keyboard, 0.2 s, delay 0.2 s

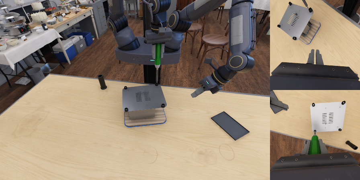R 84 337 625, 0 100 0, -99 0 -10, 27. L 248 487 489, -54 83 15, 76 40 51, 5. Camera 657, -6 66 75, 100 8 0

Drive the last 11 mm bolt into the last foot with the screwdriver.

R> x27 L> d10 r10 s4 k5 e10 l6 z2
